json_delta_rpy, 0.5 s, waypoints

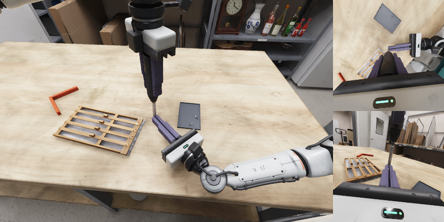R 479 -32 86, 88 47 -4, 47 -88 1, 3. L 487 -29 228, 1 1 -100, -88 -47 -1, 36. Base. Camera 148 -13 500, 66 -11 -74, -16 -99 0

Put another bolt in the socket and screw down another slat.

{"right": {"position": {"x": 0.0, "y": 0.1, "z": 0.2}, "rotation": {"roll": 0.0, "pitch": -0.1, "yaw": 0.0}, "grip": 0.09}, "left": {"position": {"x": -0.4, "y": -0.3, "z": 1.8}, "rotation": {"roll": -0.3, "pitch": 0.2, "yaw": 0.0}, "grip": 0.21}}
